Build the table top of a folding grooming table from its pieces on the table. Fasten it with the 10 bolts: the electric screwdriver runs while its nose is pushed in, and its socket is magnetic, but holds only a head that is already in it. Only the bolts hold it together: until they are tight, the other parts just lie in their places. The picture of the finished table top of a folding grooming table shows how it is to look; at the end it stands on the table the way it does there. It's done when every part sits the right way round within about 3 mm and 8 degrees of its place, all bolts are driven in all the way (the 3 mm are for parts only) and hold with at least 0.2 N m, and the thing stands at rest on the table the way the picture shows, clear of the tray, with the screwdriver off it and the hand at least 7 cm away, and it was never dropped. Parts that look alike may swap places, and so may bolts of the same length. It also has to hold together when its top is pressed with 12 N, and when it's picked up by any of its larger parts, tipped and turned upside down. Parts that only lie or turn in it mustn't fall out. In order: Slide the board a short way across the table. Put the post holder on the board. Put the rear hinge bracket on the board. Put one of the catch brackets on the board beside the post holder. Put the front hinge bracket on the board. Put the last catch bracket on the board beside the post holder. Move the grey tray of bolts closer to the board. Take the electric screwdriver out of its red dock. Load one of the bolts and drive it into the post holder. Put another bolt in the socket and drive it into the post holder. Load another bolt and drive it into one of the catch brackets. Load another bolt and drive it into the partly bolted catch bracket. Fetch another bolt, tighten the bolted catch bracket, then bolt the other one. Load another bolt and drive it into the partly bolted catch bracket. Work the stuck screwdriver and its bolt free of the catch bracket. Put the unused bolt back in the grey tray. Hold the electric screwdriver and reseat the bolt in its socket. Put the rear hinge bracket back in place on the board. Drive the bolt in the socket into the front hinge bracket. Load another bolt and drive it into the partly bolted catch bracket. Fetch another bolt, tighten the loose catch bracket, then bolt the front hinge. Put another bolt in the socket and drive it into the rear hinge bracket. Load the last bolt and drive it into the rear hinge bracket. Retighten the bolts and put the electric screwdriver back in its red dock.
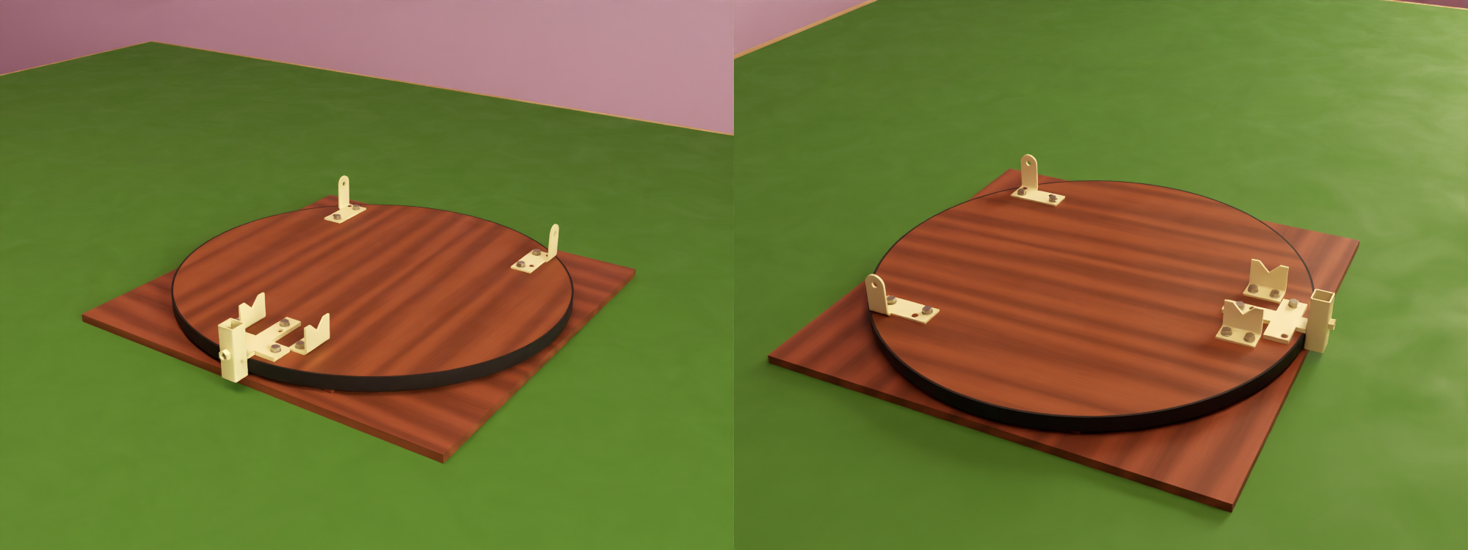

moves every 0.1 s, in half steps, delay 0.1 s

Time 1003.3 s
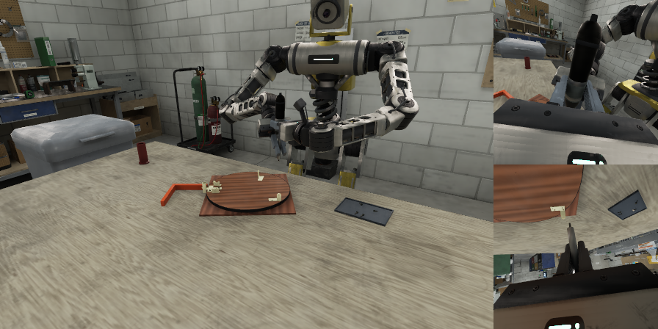C522 R526583475514566426598502520010e480567574 L523559486456500590590503544031e612550468

hold
hold
hold
hold
hold
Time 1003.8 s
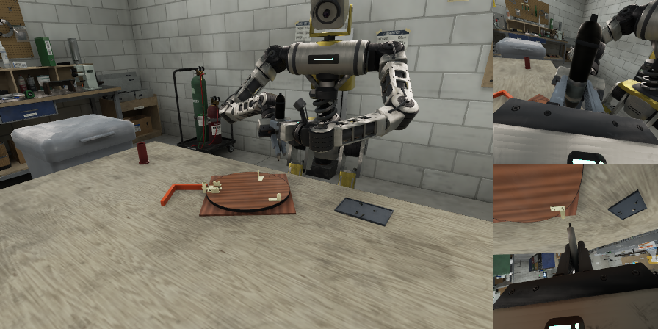C522 R526583475514566426598502520010e480567574 L523559486456500590590503544031e612550468

hold
R500500500502502499506
hold
R500500500500500500514
R501500502500500500513
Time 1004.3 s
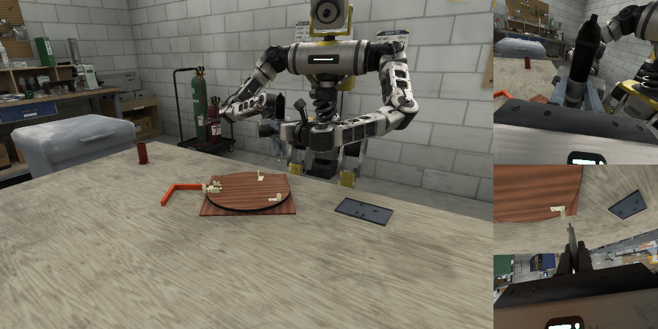C522 R526583475514566426598501520011e481567574 L523559486456500590590503544031e612550468

hold
hold
R500500500500498500511
hold
hold
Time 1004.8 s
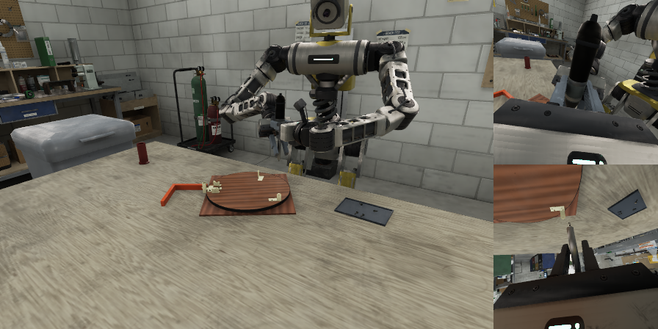C522 R526583476514566426598501520034e481567574 L523559486456501590590503544031e612550468

hold
hold
hold
R499496506500502500504
R497492510
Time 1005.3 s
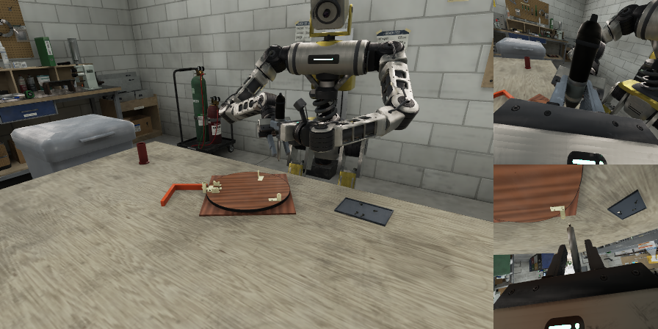C522 R526583475514566426598501520035e480567574 L523559486456501590590503544031e612550468

R496488515500500500497
R495484521
R494478526
R494474529
R492470530
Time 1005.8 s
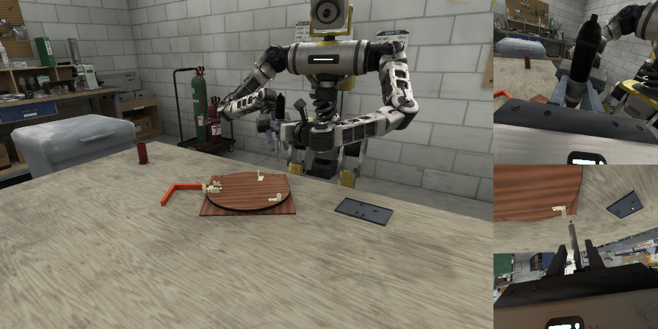C522 R525579480514566426598501520036e478565577 L523559486456500590590503544031e612550468

R492470533
R492474530
R495482521
R498490511
R499494506
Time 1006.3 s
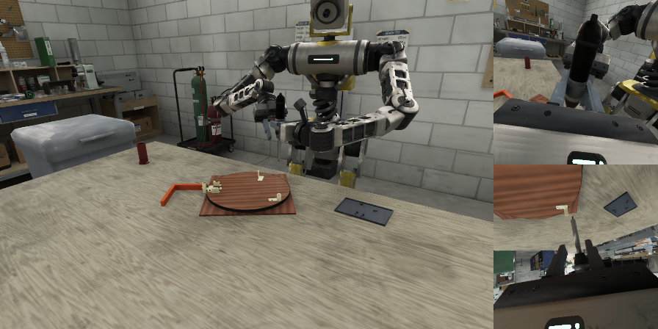C522 R523572488514566426598501520036e474561582 L523559486456500590590503544031e612550468

hold
R500500500
hold
hold
hold
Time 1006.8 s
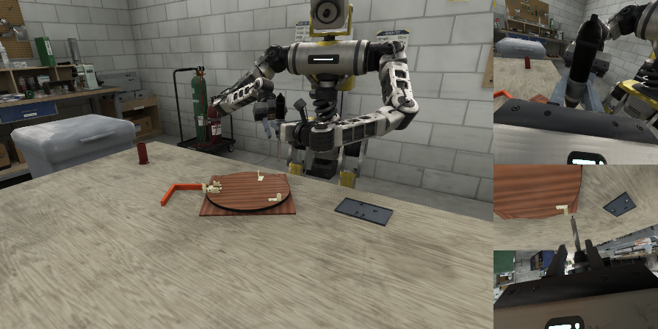C522 R523571488514566426598501520036e474560583 L523559486456500590590503544031e612550468

hold
hold
hold
hold
hold
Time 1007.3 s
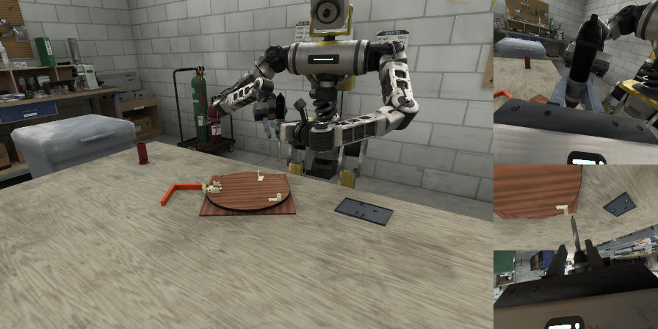C522 R523571488514566426598501520036e474560583 L523559486456501590590503544031e612550468

hold
hold
hold
hold
hold
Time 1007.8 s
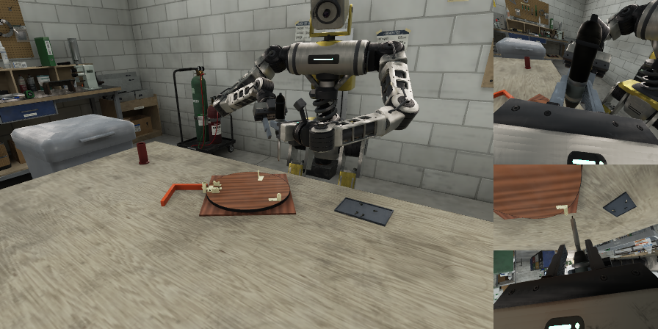C522 R523571488514566426598501520036e474560583 L523559486456501590590503544031e612550468

hold
hold
hold
hold
hold
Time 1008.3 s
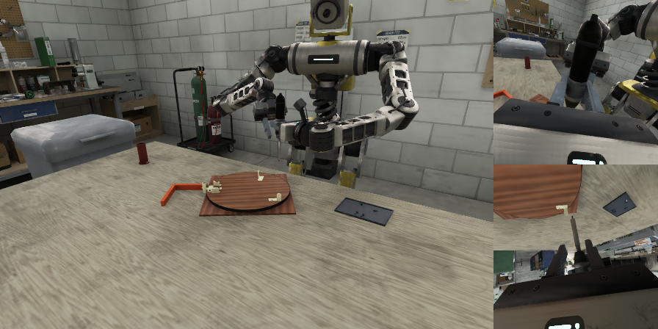C522 R523571488514566426598501520036e474560583 L523559486456500590590503544031e612550468

hold
hold
hold
hold
hold
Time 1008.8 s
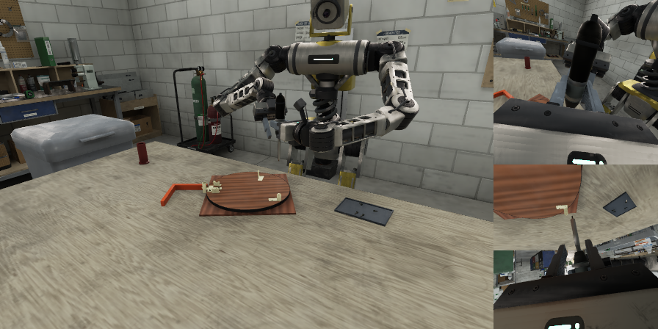C522 R523571488514566426598501520036e474560583 L523559486456500590590503544031e612550468

hold
hold
hold
hold
hold
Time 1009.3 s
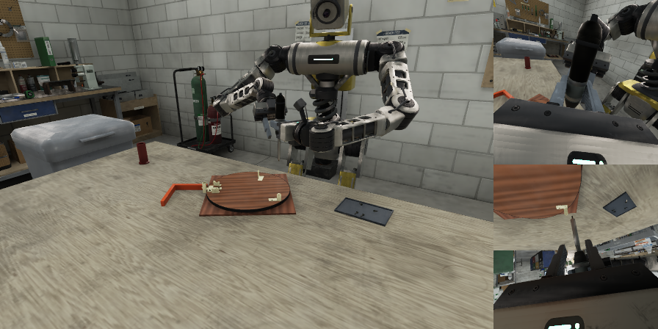C522 R523571488514566426598501520036e474560583 L523559486456500590590503544031e612550468

hold
hold
hold
hold
hold
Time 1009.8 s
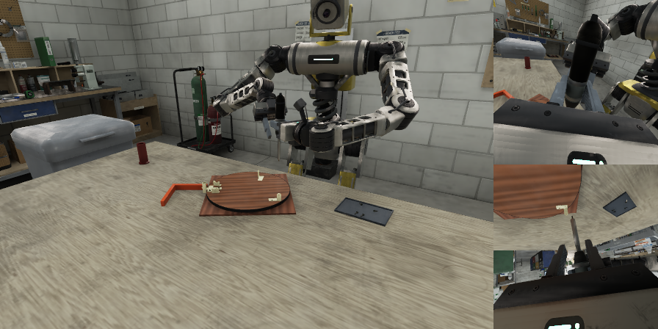C522 R523571488514566426598501520036e474560583 L523559486456500590590503544031e612550468

hold
hold
hold
hold
hold
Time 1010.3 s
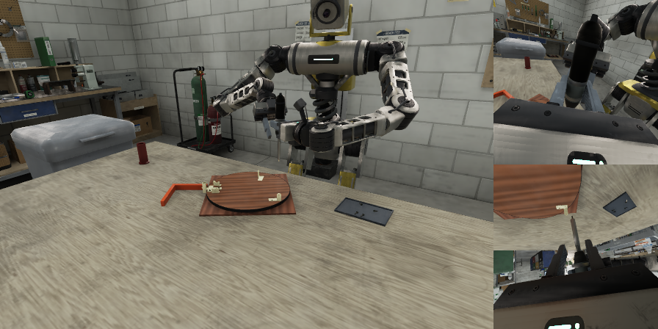C522 R523571488514566426598501520036e474560583 L523559486456501590590503544031e612550468

hold
hold
hold
hold
hold
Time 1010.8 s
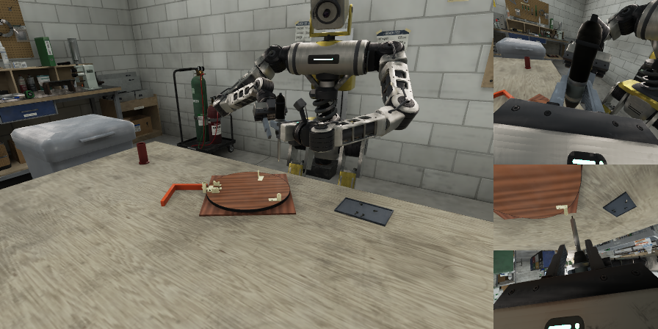C522 R523571488514566426598501520036e474560583 L523559486456501590590503544031e612550468

hold
hold
hold
hold
hold
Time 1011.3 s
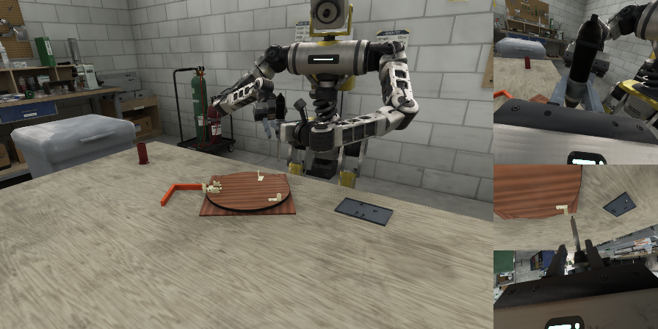C522 R523571488514566426598501520036e474560583 L523559486456501590590503544031e612550468

hold
hold
hold
hold
hold
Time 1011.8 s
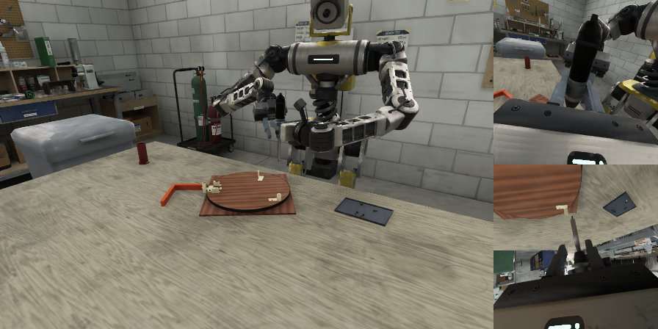C522 R523571488514566426598501520036e474560583 L523559486456500590590503544031e612550468

hold
hold
hold
hold
hold
